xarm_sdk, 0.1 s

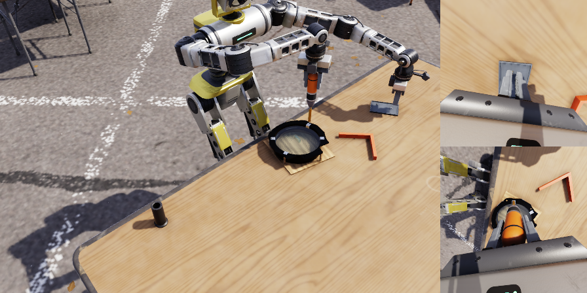R 408 77 247, 0 0 -100, 87 50 0, 36. L 546 454 45, 0 -1 -100, 44 -90 1, 9. Base. Camera 1278 -940 1188, -61 40 -68, 61 79 -8
right.set_servo_cartesian([407.9, 77.0, 246.6, -180.0, -0.3, 120.1])
right.set_gripper_position(280)
left.set_servo_cartesian([546.1, 454.3, 45.0, 179.6, 0.3, 25.9])
left.set_gripper_position(67)
base.move(0.0, 0.0, 0.0)

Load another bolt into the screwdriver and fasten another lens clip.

right.set_servo_cartesian([407.9, 76.9, 244.1, -180.0, -0.3, 120.1])
right.set_gripper_position(203)
left.set_servo_cartesian([545.9, 454.3, 45.2, 179.6, 0.3, 25.9])
left.set_gripper_position(72)
